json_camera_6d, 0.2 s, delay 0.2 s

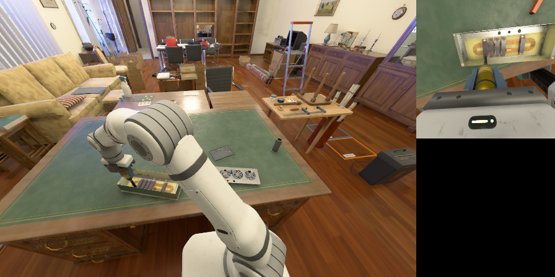R -375 166 645, 0 74 67, 99 11 -12, 33. Base. Camera 709, 0 -75 -66
{"arm": {"position": [-0.375, 0.166, 0.645], "rotation": [0.163, -0.660, 0.734, 0.987, 0.111, -0.120], "gripper": 0.033}, "base": [0.000, 0.000, 0.000]}

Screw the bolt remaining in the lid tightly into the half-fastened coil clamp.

{"arm": {"position": [-0.375, 0.168, 0.647], "rotation": [0.162, -0.660, 0.734, 0.987, 0.110, -0.119], "gripper": 0.000}, "base": [0.000, 0.000, 0.000]}
